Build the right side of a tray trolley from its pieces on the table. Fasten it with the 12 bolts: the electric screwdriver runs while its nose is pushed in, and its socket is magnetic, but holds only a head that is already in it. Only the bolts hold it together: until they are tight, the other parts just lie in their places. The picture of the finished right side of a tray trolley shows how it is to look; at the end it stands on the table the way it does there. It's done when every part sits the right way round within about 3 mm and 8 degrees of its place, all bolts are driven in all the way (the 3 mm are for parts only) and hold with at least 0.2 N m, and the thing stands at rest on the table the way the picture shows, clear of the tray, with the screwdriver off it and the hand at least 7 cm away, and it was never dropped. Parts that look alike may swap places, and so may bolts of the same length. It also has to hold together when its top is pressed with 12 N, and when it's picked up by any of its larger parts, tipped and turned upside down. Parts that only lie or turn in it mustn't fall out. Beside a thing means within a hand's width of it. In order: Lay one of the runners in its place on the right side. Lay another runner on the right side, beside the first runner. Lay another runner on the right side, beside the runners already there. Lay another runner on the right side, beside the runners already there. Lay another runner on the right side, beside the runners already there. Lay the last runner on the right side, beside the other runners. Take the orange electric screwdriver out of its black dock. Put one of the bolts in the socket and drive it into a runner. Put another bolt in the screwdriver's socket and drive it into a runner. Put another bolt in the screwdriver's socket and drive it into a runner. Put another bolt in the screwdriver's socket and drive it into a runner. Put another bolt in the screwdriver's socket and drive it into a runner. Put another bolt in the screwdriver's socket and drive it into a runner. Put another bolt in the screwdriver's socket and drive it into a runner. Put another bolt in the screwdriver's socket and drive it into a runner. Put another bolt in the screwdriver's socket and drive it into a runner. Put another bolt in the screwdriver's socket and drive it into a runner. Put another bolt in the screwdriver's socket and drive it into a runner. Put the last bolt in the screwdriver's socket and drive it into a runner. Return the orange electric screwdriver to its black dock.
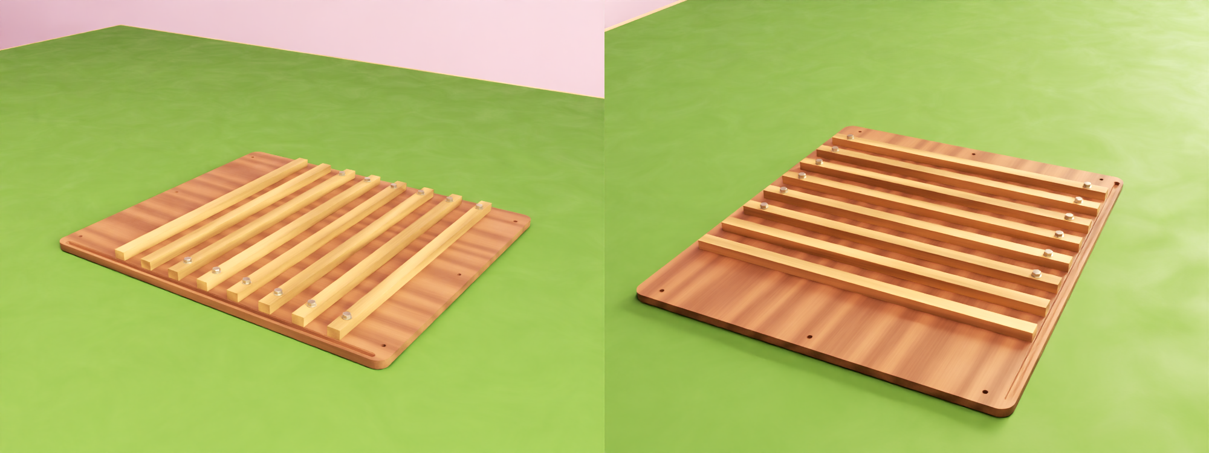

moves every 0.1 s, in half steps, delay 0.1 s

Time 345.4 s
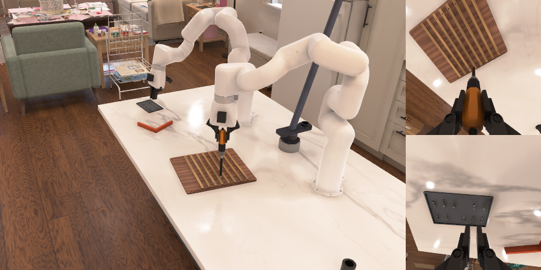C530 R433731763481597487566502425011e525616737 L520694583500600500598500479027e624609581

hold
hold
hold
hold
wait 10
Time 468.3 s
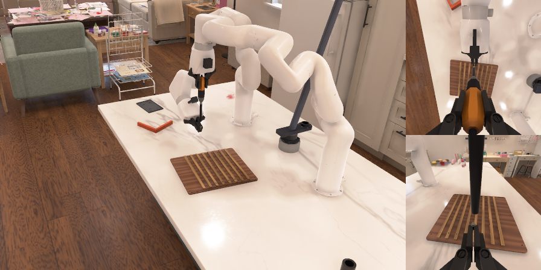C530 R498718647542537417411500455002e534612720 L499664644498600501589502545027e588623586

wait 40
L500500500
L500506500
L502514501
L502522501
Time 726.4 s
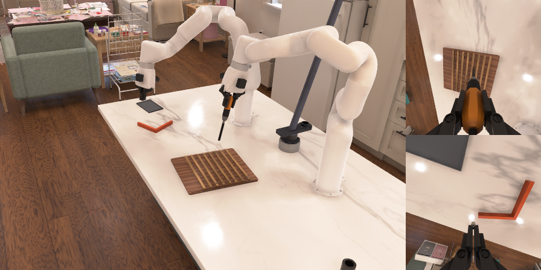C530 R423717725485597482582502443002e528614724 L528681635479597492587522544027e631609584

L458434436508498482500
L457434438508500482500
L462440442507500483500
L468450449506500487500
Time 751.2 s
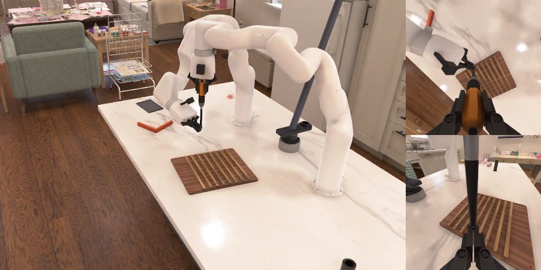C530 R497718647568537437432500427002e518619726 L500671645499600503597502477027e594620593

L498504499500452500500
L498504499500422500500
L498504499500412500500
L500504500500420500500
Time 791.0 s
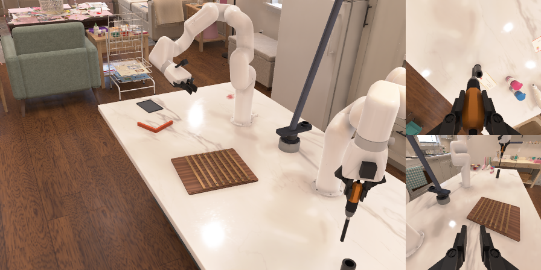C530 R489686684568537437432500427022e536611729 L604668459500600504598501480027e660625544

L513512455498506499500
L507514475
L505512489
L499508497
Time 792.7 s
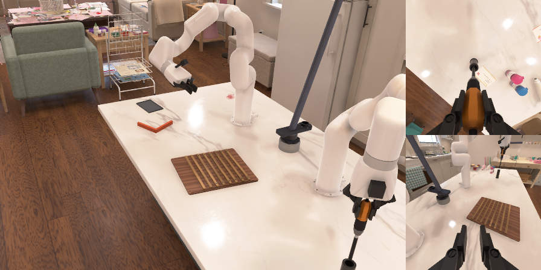C530 R489686684568537437432500427022e536611729 L606675453500600504597501477027e661628539

L502554501
L501554503499500502500
L500554500
L500552500
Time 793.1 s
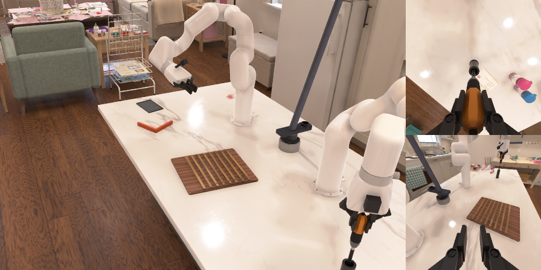C530 R489686684568537437432500427022e536611729 L607688452500600503597501478027e665631539

L497548503
L500538500
L500528500
L500522500
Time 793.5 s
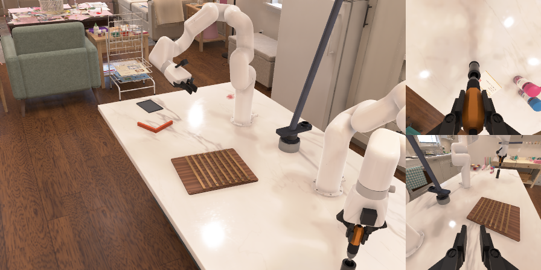C530 R489686684568537437432500427022e536611729 L606697453500600503597501477027e667632538

L500518500
L503520499
L502520501
L500516500
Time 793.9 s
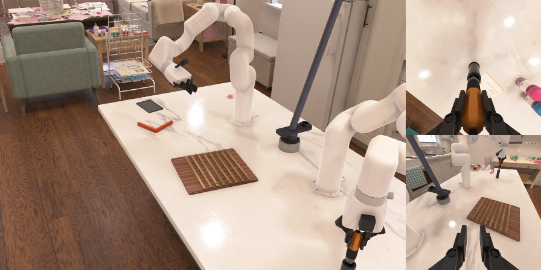C530 R489686684568537437432500427022e536611729 L607701453499600503597501477027e668634538

L500514500
L500510500
L500508500
L500504500
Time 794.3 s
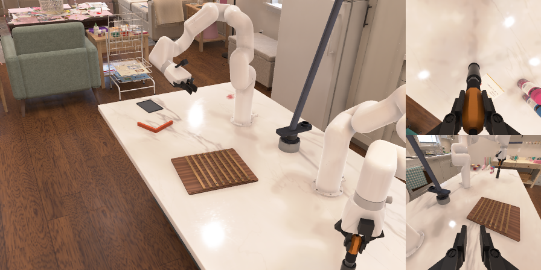C530 R489686684568537437432500427022e536611729 L607704453500600503597501477027e668634537

L500504500
hold
hold
L497500501
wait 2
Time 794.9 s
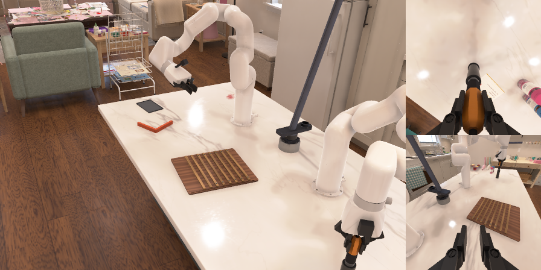C530 R489686684568537437432500427022e536611729 L607705453500600503597501477027e669635537

hold
L497502501502500501523
hold
hold
hold
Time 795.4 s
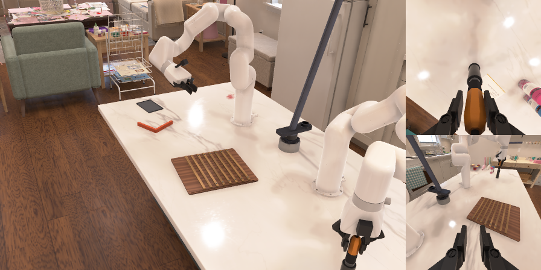C530 R489686684568537437432500427022e536611729 L606705453500600504597501477040e668635537

L503500499
hold
L500496500
L500490500
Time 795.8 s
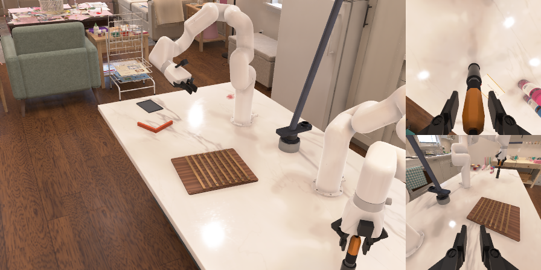C530 R489686684568537437432500427022e536611729 L607705453500600504597501477050e668635537

L500476500
L500460500
L500444500
L500428500
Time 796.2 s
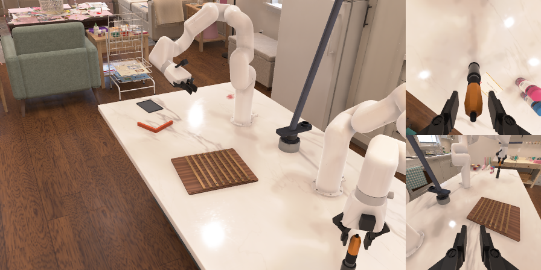C530 R489686684568537437432500427022e536611729 L606699453500600504597501477050e668634538

L502418501500500500539
L498412499
L498422499
L500432500
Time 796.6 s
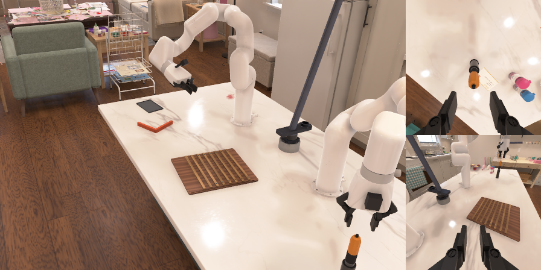C530 R489686684568537437432500427022e536611729 L607679453499600503597501478064e663629540

L500450500
L501468498
L500482500
L500492500
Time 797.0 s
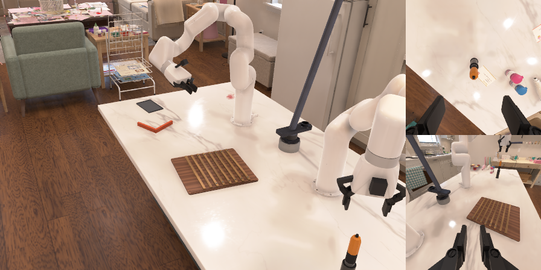C530 R489686684568537437432500427022e536611729 L606672453499600503597501477089e661628539

hold
hold
hold
hold
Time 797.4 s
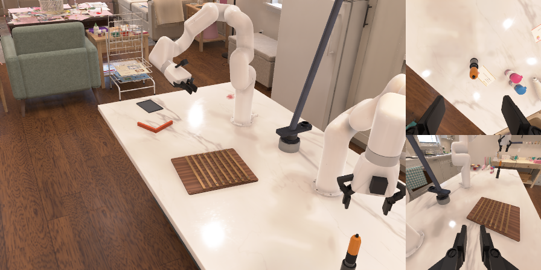C530 R489686684568537437432500427022e536611729 L607671453500600504597501477089e660628539

hold
hold
hold
hold
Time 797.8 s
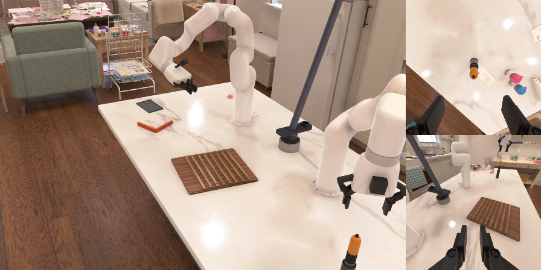C530 R489686684568537437432500427022e536611729 L607671452500600504597501478089e660628539

hold
hold
hold
hold
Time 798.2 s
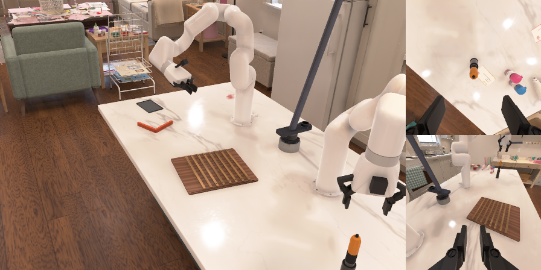C530 R489686684568537437432500427022e536611729 L607671452500600504597501477089e660628539

done
